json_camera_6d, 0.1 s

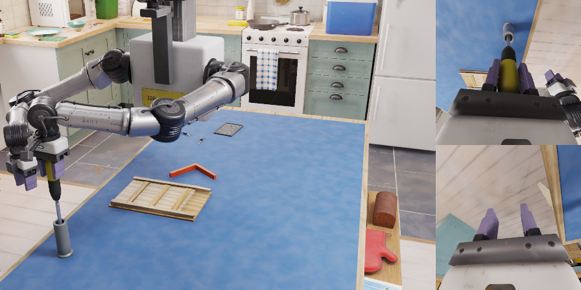R -633 126 1559, 0 91 41, 79 25 -55, 44. L -456 73 1301, -1 91 42, -92 -17 35, 32. Base. Camera 877, 0 -91 -41
{"right": {"position": [-0.633, 0.126, 1.559], "rotation": [0.608, -0.324, 0.725, 0.794, 0.252, -0.553], "gripper": 0.044}, "left": {"position": [-0.456, 0.073, 1.301], "rotation": [-0.385, 0.381, -0.841, -0.923, -0.167, 0.347], "gripper": 0.032}, "base": [0.000, 0.000, 0.000]}

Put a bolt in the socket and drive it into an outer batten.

{"right": {"position": [-0.633, 0.116, 1.555], "rotation": [0.608, -0.325, 0.725, 0.794, 0.253, -0.552], "gripper": 0.044}, "left": {"position": [-0.446, 0.034, 1.282], "rotation": [-0.384, 0.380, -0.841, -0.923, -0.165, 0.347], "gripper": 0.000}, "base": [0.000, 0.000, 0.000]}
